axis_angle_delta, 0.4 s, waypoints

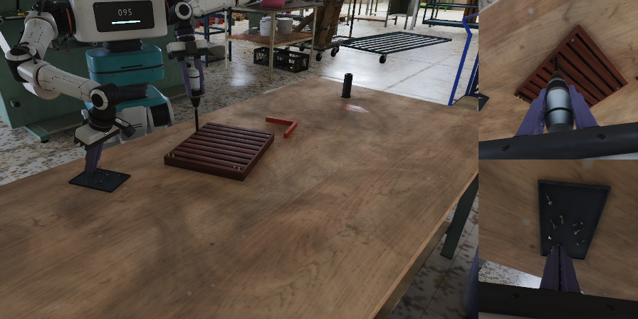R 491 -245 29, -33 -26 -91, 61 -79 0, 2. L 419 137 184, 34 0 -94, 0 100 0, 37. Base. Camera 1524 -322 559, -77 44 -47, 49 87 0

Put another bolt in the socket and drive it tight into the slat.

right position: 0.5 -0.6 -0.2; rotation: 0.36 0.92 -0.17 0.1; gripper: 0.0
left position: 0.0 0.0 -0.7; rotation: -0.41 0.89 -0.19 0.1; gripper: 0.0
base: 0.0 0.0 0.0
